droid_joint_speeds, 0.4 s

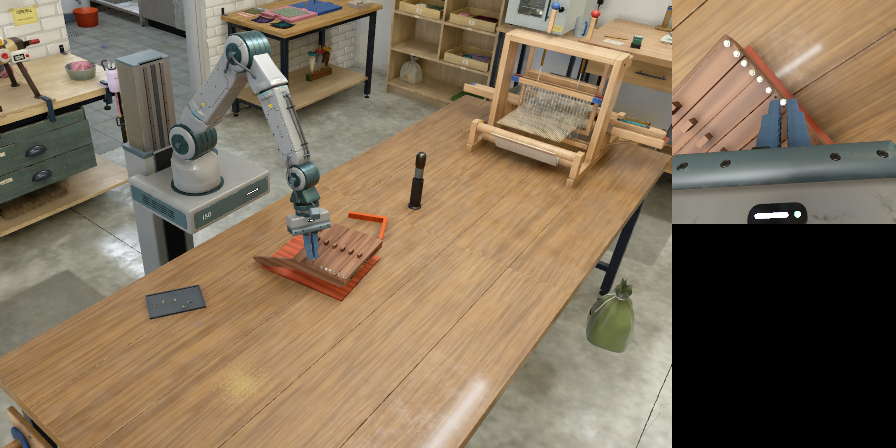R joints -8 31 -10 118 -5 17 33, 562 -29 874, 27 -11 -96, -48 -88 -3, 6. Torso joints 505. Base. Camera 1400 -1061 1863, -50 67 -55, 79 62 4

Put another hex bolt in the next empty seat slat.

[-0.12, 0.08, -0.08, 0.02, -0.03, -0.15, 0.07, 1.00, 0.000, 0.000, 0.000, 0.000]
